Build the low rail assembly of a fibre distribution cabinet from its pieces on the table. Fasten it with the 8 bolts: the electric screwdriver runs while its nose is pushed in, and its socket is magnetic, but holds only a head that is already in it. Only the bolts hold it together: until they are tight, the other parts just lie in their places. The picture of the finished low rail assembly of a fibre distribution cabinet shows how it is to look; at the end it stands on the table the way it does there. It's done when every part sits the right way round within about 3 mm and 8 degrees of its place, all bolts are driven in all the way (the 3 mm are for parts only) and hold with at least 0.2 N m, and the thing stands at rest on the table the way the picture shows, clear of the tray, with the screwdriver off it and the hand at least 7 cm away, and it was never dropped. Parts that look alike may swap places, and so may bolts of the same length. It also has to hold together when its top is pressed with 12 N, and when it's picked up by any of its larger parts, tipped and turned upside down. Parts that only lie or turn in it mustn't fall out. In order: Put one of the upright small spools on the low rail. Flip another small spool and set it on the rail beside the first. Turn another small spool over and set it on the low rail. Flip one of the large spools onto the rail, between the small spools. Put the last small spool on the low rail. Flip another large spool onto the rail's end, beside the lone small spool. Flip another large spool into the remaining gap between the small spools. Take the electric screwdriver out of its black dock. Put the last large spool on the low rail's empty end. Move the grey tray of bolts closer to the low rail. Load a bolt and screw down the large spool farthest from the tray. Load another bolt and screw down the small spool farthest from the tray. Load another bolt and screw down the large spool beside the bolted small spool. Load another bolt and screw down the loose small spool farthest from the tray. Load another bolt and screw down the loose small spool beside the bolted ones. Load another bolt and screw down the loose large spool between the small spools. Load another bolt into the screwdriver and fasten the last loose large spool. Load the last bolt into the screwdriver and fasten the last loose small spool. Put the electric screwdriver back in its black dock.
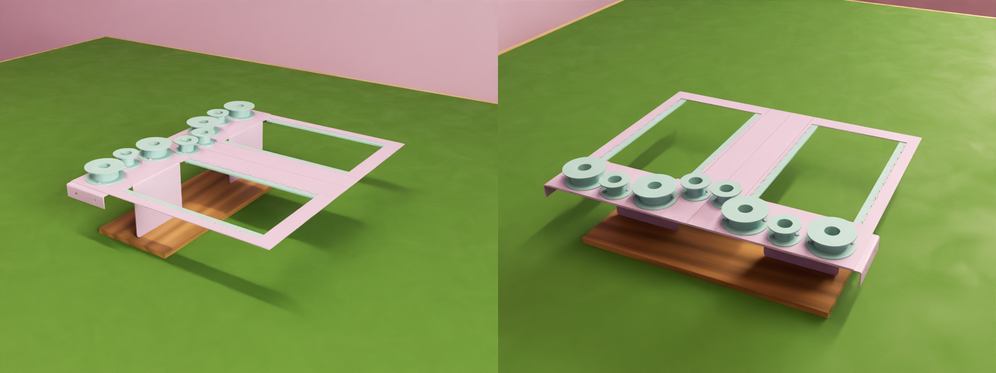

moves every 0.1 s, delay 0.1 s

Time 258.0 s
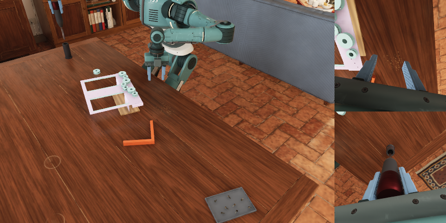C540 R340628626501600500402501481038e377591689 L487667513498600492599503513056e565610520

L460507536499506500500
L460503534498506500500
L461503535498507501500
L462503535498507501500
R500499500 L461503535498506500500e440485497
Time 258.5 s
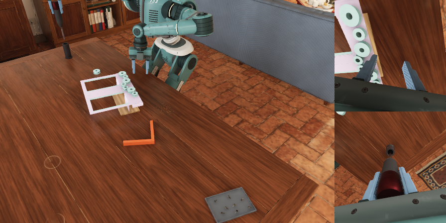C540 R340628626501600500402501481038e377592688 L466670532497599489600503501056e539598511

L460503535498506500500
L460503535498506501500
L461504535498506501500e441494511
L462506535498506500500
L462508535498507500500
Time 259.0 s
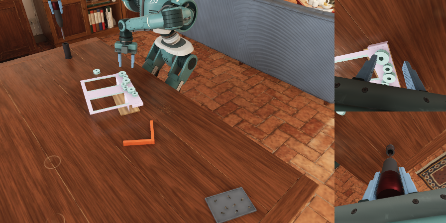C540 R340628626501600500402501481038e377592688 L446672551496599485600503490056e506593513

L464511535498506500500
L464513535498506501500
L464516535498506500500e453509529
L463517534498506500500
L462518533498506500500
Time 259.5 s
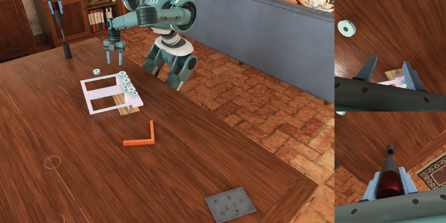C540 R340628626501600500402501481038e377592688 L424680571495598481598501478056e474597530

L462518533498506500500
L463519533498506500500
L466517531498506501500
L471514527498505501500
L478511519499504500500
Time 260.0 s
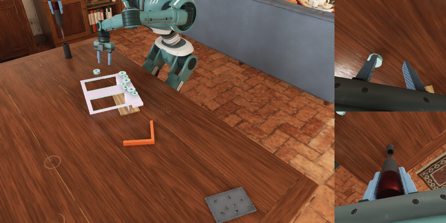C540 R340628626501600500402501481038e377592688 L408688587494597479595500469056e459605546

L486508512499503500500
L492504506
hold
hold
hold
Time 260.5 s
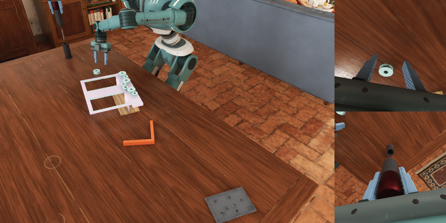C540 R340628626501600500402501481038e377592688 L402691592493597478594499466056e454609554

hold
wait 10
L499497498501497500500
L497489494504489501500
L495482489507479503500
L494479486510466504500
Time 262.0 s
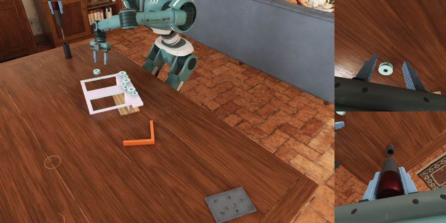C540 R340628626501600500402501481038e377592688 L401689591494598480596500472056e455609553

L493483486510457504500
L494494487508452504500
L495505490506450504500e502502496
L496509492505450504500
L496509491504449504500
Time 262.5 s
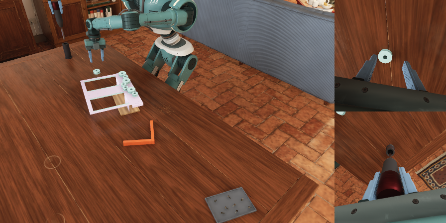C540 R340628626501600500402501481038e377592688 L398684585497600492588506548056e458608547

L496509491503449503500
L496508491503449502500
L497508491503449502500
L497508490503449502500
L496508491503449502500
